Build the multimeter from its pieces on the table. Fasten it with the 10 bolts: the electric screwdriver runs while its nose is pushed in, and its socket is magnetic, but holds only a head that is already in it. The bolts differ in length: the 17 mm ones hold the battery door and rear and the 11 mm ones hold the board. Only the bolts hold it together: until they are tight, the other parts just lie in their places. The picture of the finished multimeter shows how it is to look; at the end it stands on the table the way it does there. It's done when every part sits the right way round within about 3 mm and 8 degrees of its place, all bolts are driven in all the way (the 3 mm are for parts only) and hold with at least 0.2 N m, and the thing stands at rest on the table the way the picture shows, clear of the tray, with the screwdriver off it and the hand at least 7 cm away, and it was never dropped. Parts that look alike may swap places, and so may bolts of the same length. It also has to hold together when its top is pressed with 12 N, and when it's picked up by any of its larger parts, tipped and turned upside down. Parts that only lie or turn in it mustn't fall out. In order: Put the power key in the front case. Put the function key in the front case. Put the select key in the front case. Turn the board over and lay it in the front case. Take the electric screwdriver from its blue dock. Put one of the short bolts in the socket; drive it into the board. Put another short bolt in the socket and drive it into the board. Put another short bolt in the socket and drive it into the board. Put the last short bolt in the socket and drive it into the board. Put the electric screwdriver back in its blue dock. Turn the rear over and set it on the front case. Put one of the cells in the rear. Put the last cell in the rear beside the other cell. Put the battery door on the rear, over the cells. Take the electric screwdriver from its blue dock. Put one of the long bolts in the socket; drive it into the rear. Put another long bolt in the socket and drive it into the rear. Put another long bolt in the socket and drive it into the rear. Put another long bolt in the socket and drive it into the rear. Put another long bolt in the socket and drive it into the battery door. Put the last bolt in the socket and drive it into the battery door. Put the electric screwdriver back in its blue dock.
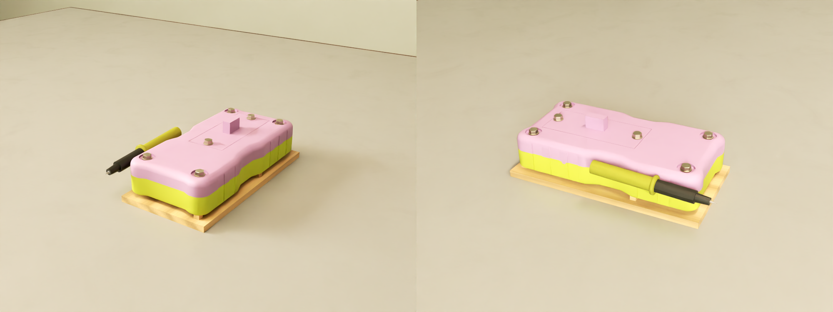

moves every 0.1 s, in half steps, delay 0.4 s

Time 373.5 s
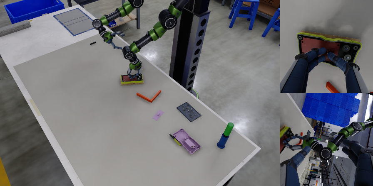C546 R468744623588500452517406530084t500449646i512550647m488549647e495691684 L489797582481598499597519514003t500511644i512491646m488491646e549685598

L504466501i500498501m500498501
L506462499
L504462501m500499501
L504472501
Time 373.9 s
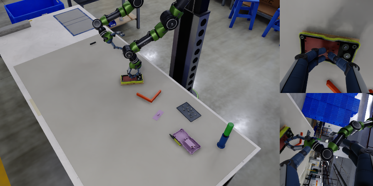C546 R468744623588500452517406530084t500449646i512550647m488549647e495691684 L489794582481598499597519514004t500512645i512490646m488491646e552688599

L502482501
hold
hold
hold
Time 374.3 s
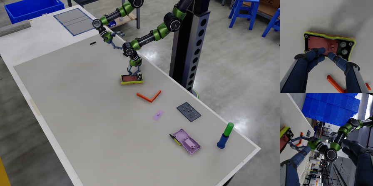C546 R468744623588500452517406530084t500449646i512550647m488549647e495691684 L490788582481598499597519514006t500512645i512489647m488489647e558691600

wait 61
Rt500498500i500502500m500503500
Rt500491501i500509501m500509501
Rt500486502i500517501m500515502
Rt500481500i500520500m500515501
Rt500486499i500515499m500515499
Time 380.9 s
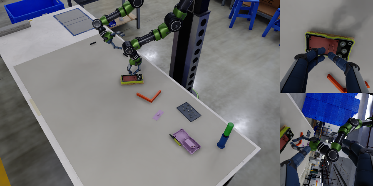C546 R468744623588500452517406530084t500449646i512550647m488550647e495691684 L490787583481598499597519514006t500512645i512489647m488489647e558691600

Rt500491498
Rt500496499i500502499
hold
hold
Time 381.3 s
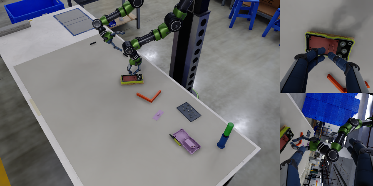C546 R468744623588500452517406530124t500429646i512572647m488569648e495691684 L490787583481598499597519514006t500512645i512489647m488489647e558691600

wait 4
L505498497
L512498484499496502500
L522494466498490503500
L536490442496482505500
L547486420495476506500
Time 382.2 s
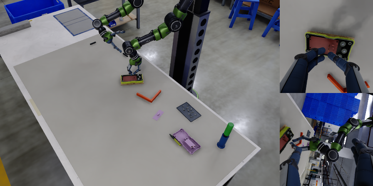C546 R468744623588500452517406530126t500425645i512574646m488574647e495691684 L490787583481598499597519514006t500512645i512489647m488489647e559691600

L557486405495472509500
L563484397495470509500
L565482394495468509500
L565480394494468508500
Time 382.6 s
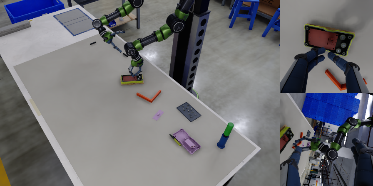C546 R468744623588500452517406530126t500425645i512574646m488574647e495691684 L494786574479598496595521522006t500512645i512489647m488489647e565694599

L565482398493468509500
L561484400493470509500
L559488402494470508500
L553490407494472508500
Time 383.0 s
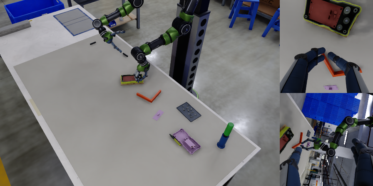C546 R468744623588500452517406530126t500425645i512574646m488574647e495691684 L505783555475596489588527538006t500512645i512489647m488489647e574697596

L544492425495478506500
L529494449496486505500
L516496477497492500500
hold
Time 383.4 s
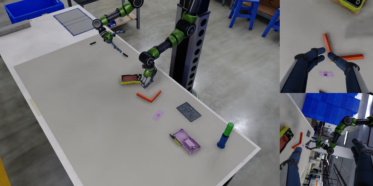C546 R468744623588500452517406530126t500425645i512574646m488574647e495691684 L515781538473594481578533553006t500512645i512489647m488489647e579698593

L503498500
L502498501
hold
hold
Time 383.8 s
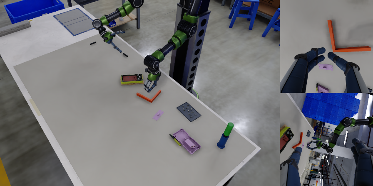C546 R468744622588500452517406530126t500425645i512574646m488574647e495691684 L519780531473594478574535557006t500512645i512489647m488489647e580697591

hold
B500503500
B500509500
B500516499
B500522499
B500527499
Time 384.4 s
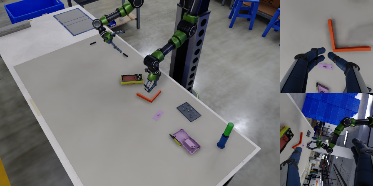C546 R468744622588500452517406530126t500425645i512574646m488574647e495691684 L519780531473594478574535557006t500512645i512489647m488489647e580697591

B500533500
B500539499
B500545499
B500549499
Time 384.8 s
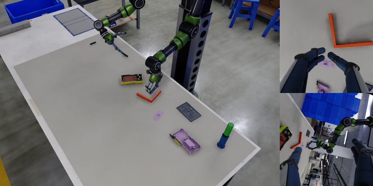C546 R473744616588500452517406530126t500425645i512574646m488574647e500691677 L523780525473594478574535557006t500512645i512489647m488489647e585697584

B500553499
B500558498
B501562498
B501565499
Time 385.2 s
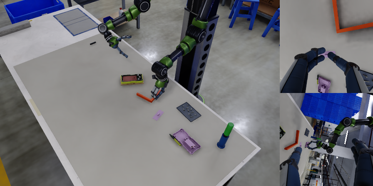C546 R483744602588500452517406530126t500425645i512574646m488574647e510691663 L533780510473594478575535557006t500512645i512489647m488489647e595697570

B500568499
B500570498
B500572498
B500573498
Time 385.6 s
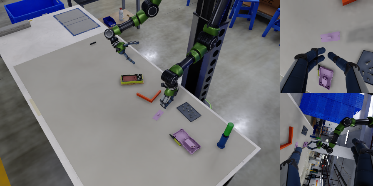C546 R497744582587500451517406530126t500425645i512574646m488574647e525691643 L547780490473594478575535557006t500512645i512489647m488489647e609697550

B500575498
B501575498
B501575498
B500573498
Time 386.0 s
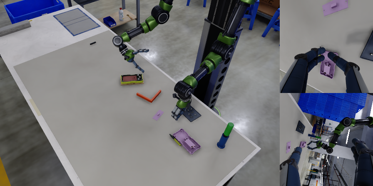C546 R515744559587500451517406530126t500425645i512574646m488574647e543691620 L564780467473594478575535556006t500512645i512489647m488489647e627697526

B500572498
B500570499
B500569499
B500566499
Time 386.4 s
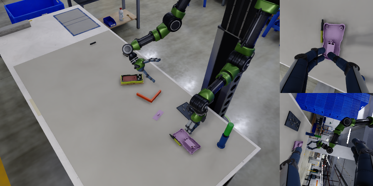C546 R532744534587500450517406530126t500425645i512574646m488574647e560691595 L581780441473594478575535556006t500512645i512489647m488489647e644697501

B500562498
B501558498
B501554499
B500550499
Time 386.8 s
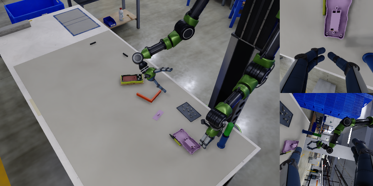C546 R549744511587500450517406530126t500425645i512574646m488574647e577691572 L597780419473594478576535555006t500512645i512489647m488489647e660697477

B500545499
B500539499
B500534499
B500528499
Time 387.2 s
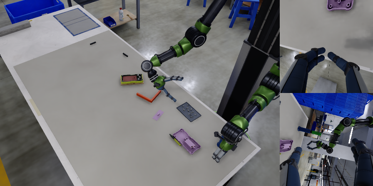C546 R561744493586500450518406530126t500425645i512574646m488574647e590691554 L610780400472594479576535555006t500512645i512489647m488489647e673697459

B500522499
B500516500
B500510500
hold
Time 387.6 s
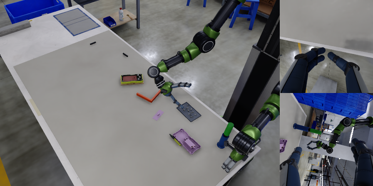C546 R570744481586500450518406530126t500425645i512574646m488574647e598691542 L618780388472594479576535555006t500512645i512489647m488489647e681697447

hold
hold
hold
hold
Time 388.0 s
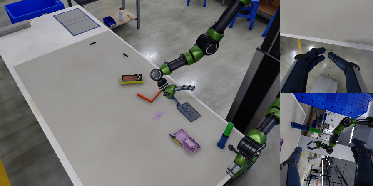C546 R572744477586500449518406530126t500425645i512574646m488574647e601691538 L620780384472594479576535555006t500512645i512489647m488489647e683697443

hold
hold
hold
hold
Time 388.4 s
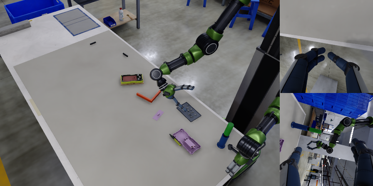C546 R572744478586500449518406530126t500425645i512574646m488574647e601691538 L620780385473594478576535555006t500512645i512489647m488489647e683697443

hold
hold
hold
hold
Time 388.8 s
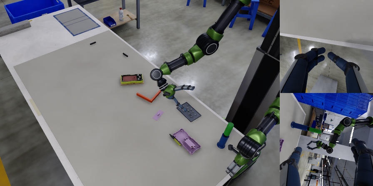C546 R572744478586500449518406530126t500425645i512574646m488574647e601691538 L620780385472594479576535555006t500512645i512489647m488489647e683697443

hold
R507498498499498504500t500508500i500492500m500493500
R515496491500494513500t500512500i500488500m500488500
R532492479500486526500t500512500i500488500
R550490463499478543500t500511500i500489500m500490499
R567488451498470557500t500511500i500489500m500490500
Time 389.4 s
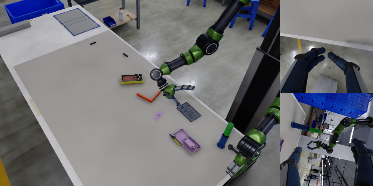C546 R572744478586501450518406530126t500427646i512572647m488572647e601692538 L620780385472594479576535555006t500512645i512489647m488489647e683697443

R577486444498466567500t500511500i500489500m500489500
R583484443499464570500t500511500i500489500m500489500
R584486444499464570500t500511500i500488500m500489500
R583486443499464570500t500511500i500488500m500489500
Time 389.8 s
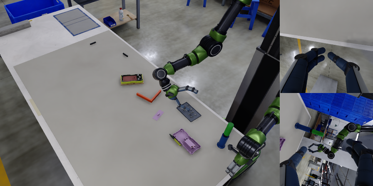C546 R579744472589520460535412533097t500443646i512556647m488557647e611695538 L620780385473594478576535555006t500512645i512489647m488489647e683697443

R583486443497464569500t500511500i500488500m500488500
R583484443497464569500t500502500i500499500m500498500
R583486446497464569500t500508499i500494499m500494499
R583488446499464570500t500520495i500485497m500485497
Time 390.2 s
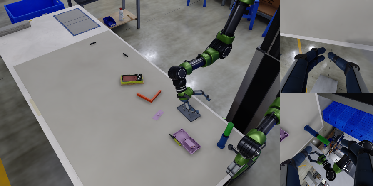C546 R593742462579557479560433543070t500456646i512542647m488544647e625699539 L620780385472594479576535555006t500512645i512489647m488489647e683697443

R583492443499464570500t500531491i500476495m500476495
R583494443499464570500t500528491i500477495m500477495
R583492446498464567500t500487504i500509502m500507502
R575492452497468562500t500477507m500515504
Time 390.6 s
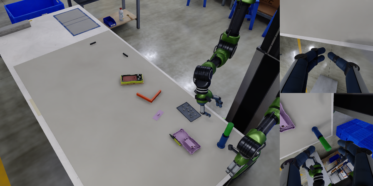C546 R606741453552585493571462559048t500468645i512532646m488534646e634701540 L620780385472594479576535555006t500512645i512489647m488489647e683697443

R560492466497476546500
R539496480497486530500
R519498492499492514500
hold
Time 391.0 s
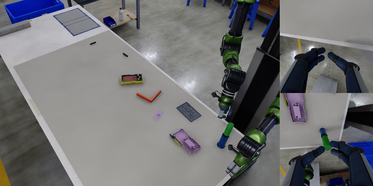C546 R620740443514599500567491574035t500475644i512526646m488526646e639701539 L620780385472594479576535555006t500512645i512489647m488489647e683697443

hold
hold
hold
R502498501
